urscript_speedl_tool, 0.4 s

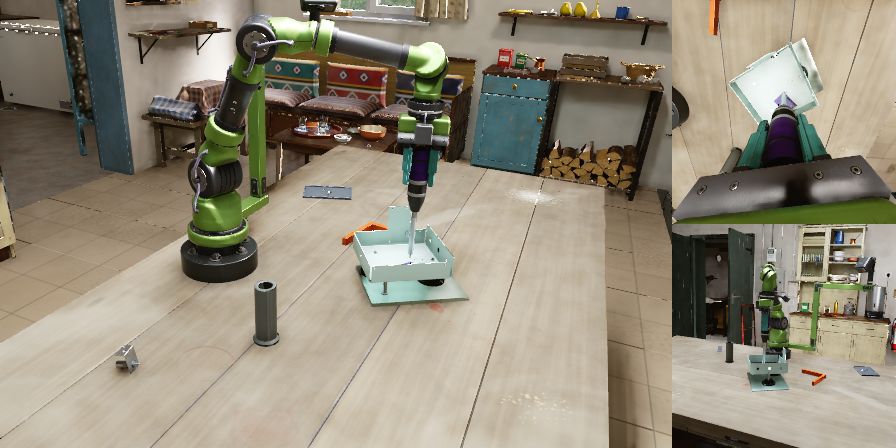R 175 349 1012, 0 100 -2, 99 0 -14, 37. Camera 1361, 2 41 91, 100 -4 0

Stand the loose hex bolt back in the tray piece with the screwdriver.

speedl(in_tool([-0.004, -0.006, -0.032, -0.01, -0.01, 0.00]), a=5)
rq_move(252)
